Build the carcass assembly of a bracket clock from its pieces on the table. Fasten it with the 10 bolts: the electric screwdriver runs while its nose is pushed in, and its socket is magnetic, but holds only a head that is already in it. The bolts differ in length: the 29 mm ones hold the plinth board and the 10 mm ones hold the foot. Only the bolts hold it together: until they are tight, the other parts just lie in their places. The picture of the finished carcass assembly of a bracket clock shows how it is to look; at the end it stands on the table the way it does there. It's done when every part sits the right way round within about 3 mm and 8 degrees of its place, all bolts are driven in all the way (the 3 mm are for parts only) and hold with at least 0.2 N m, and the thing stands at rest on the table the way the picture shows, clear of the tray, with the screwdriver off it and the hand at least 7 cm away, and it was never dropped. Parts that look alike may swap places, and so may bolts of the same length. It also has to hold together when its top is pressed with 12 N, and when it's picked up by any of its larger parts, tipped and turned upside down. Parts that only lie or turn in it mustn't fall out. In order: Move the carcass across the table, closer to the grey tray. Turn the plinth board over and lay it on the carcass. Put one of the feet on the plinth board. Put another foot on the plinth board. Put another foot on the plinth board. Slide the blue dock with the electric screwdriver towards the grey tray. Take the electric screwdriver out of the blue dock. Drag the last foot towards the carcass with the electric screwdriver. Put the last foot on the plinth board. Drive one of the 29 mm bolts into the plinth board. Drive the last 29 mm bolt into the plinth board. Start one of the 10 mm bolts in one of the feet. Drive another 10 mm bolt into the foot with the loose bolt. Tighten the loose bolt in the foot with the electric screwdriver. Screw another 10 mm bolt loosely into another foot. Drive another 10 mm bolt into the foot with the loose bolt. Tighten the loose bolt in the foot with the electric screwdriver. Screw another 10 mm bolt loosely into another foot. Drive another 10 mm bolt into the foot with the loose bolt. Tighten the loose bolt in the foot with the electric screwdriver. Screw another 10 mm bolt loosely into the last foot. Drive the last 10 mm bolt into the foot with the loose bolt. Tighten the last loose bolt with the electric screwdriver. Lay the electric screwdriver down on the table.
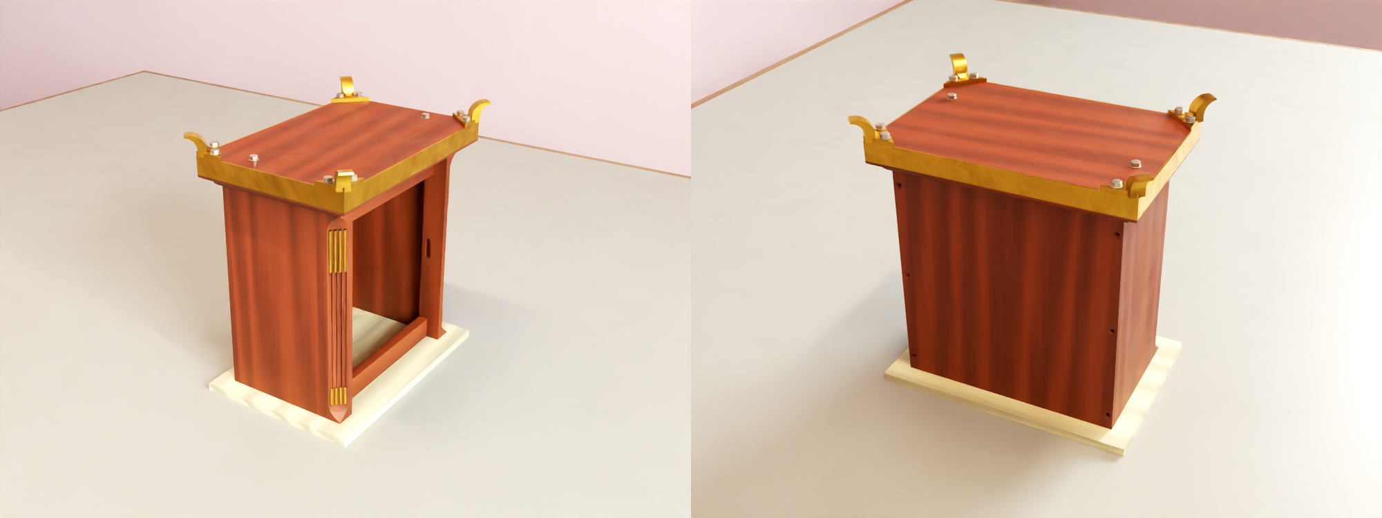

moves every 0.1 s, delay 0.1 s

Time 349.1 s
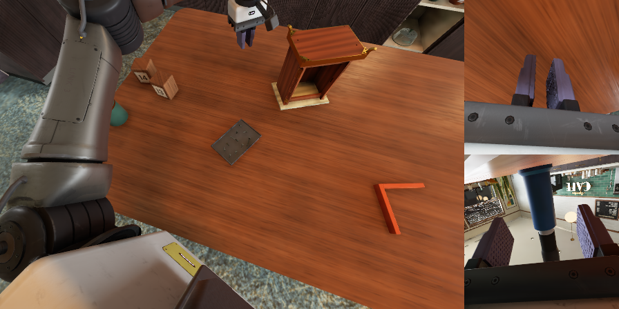C568 R721602169585529543455500590076e606568125 L509585383499600500409499458016e441540337 E535569

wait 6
E493498
E476491
E450482
E421471
E393461
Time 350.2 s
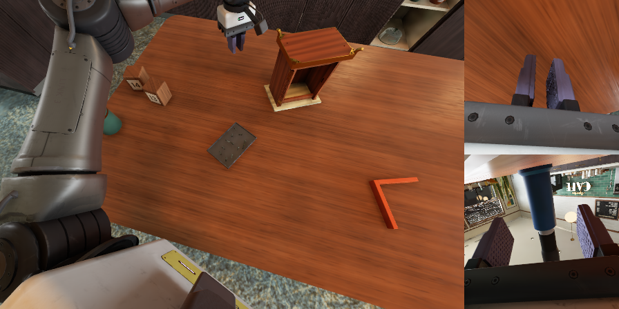C567 R726603187582529550448500586076e614569134 L497586382499600500413499451016e433541331 E530567

E369452
E349444
E336439
E329437
